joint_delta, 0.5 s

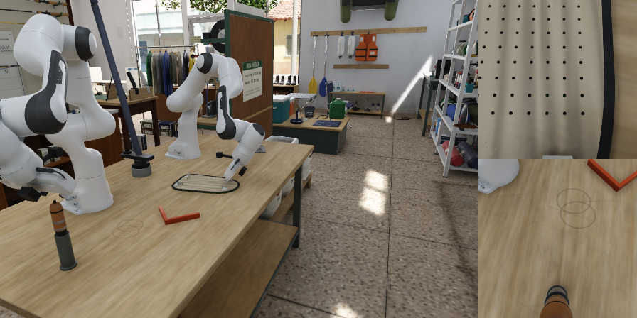R joints -23 6 -36 125 15 84 14, 315 -692 240, -10 57 -82, 98 18 0, 56. L joints 8 39 23 113 5 56 34, 481 59 38, -51 -7 -86, -14 99 0, 21. Camera 1134 -1221 605, -40 86 -32, 91 42 -2

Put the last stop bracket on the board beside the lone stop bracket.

L501509499495499497497498
